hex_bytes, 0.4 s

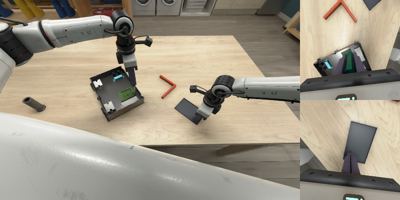R 247 555 243, 0 100 -1, 62 1 78, 2. L -86 427 394, 1 100 0, 26 0 -97, 29. Base. Camera 570, 0 84 54, 100 0 0

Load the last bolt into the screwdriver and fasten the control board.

8267FC7817E7827800FE180780382A800800800FFB800800800
